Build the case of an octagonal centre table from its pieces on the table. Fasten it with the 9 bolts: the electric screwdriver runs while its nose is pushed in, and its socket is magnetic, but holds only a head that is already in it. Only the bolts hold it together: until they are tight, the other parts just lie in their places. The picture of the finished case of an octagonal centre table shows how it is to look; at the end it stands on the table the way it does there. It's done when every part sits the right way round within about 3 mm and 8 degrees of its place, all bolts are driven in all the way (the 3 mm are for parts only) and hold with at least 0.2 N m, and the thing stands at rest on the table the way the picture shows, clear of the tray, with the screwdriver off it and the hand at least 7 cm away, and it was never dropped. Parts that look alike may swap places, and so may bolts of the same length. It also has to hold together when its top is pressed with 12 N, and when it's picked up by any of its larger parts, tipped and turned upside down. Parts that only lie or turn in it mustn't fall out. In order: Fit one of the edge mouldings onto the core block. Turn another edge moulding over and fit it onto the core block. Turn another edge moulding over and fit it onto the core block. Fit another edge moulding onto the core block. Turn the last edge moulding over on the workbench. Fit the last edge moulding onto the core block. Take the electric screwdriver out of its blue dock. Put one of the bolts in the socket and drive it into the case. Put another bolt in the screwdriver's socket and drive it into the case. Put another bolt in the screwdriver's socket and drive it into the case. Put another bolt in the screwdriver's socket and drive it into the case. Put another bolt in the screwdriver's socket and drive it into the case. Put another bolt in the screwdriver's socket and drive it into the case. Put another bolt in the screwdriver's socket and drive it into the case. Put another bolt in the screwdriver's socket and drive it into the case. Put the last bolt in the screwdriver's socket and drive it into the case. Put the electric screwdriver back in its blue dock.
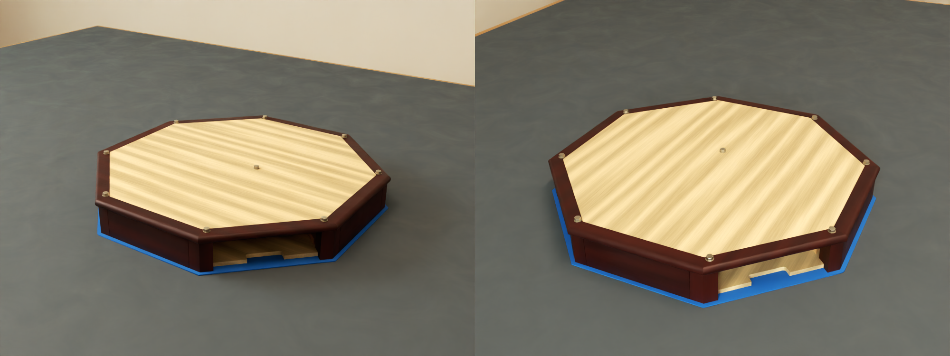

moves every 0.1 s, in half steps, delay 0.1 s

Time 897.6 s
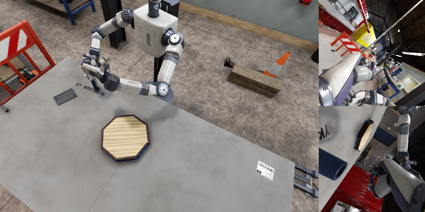C557 R384716437444519420582499443000t518539606i519551608m507545563r490543556l478542551e377716569 L403660432473495596595514528000t536435602i519465572m505466571r491471567l479472567e508710414

hold
hold
hold
hold
hold
Li503492483
Lr498487488
Lt498495497
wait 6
L507502490498496499500
L515506474498492499500r499487488
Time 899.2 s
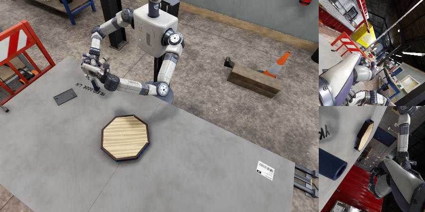C557 R384716437444519420582499443000t518539606i519551608m507545563r490543556l478542551e377716569 L403660432473495596595514528000t537435602i520465572m505466571r491471567l479472567e508710414

L527514451498484499500
L539520430499478502500
L546524415499474502500i502492483
L548524409498472499500
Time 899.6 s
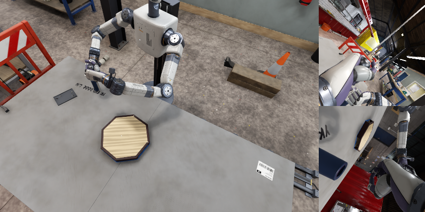C557 R384716437444519419582499443000t518539606i519551608m507545563r490543556l478542551e377716569 L408663421462495592591514539000t537435602i520465572m505466571r491471568l479472567e514712413

L547524406498472499500
L548524405498472499500e558506495
L548524405500472500500
L550524406499470502500
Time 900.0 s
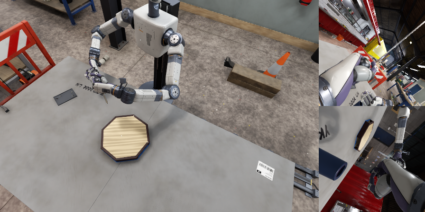C557 R384717437444519419582499443000t518539606i519551608m507545563r490543556l478542551e377716569 L416668402445495583582514555000t537435602i520465572m505466571r491471568l479472567e526715412

L549524408500470500500
L546522408498472499500e543500500
L545522405498470499500
L547524406498470499500
